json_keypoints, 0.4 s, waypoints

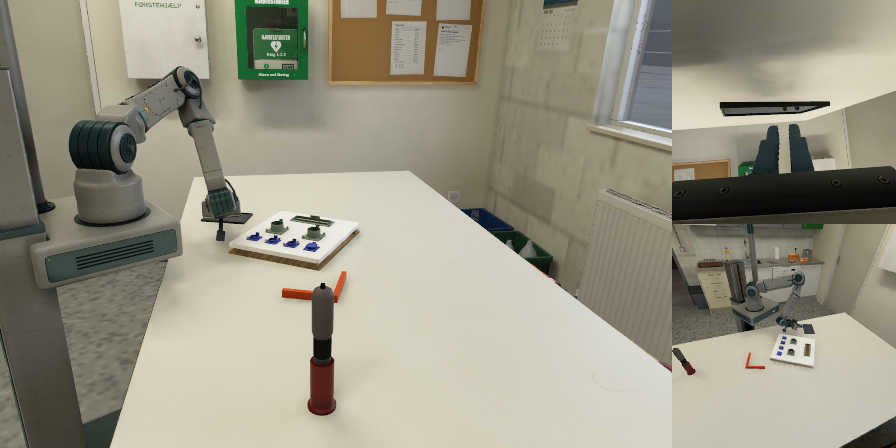R 440 210 45, 40 80 -44, -90 44 0, 11. Base. Camera -253 -1186 569, 60 72 -34, 77 -64 2
{"arm": {"points": [392.0, 113.8, 97.8, 453.5, 203.4, 44.6, 426.0, 216.9, 44.5]}, "base": [0.0, 0.0, 0.000]}

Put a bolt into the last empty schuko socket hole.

{"arm": {"points": [414.8, 159.4, 70.2, 474.9, 250.3, 17.5, 447.1, 263.3, 17.3]}}
